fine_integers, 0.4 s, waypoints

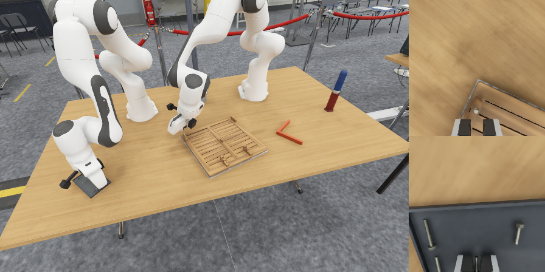R 514 -560 776, 1 -1 -100, -82 -58 0, 7. L 358 -149 848, -26 -21 -94, -64 76 0, 12. Camera 1155 -205 1467, -74 14 -65, 23 97 -5
51376,-55986,77599,27881,-14398,180,720,35824,-14899,84753,9689,-26481,1577,1200

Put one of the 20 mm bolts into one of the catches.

51412,-56064,77616,27848,-14463,191,20,35789,-14913,84678,9688,-26482,1576,1200
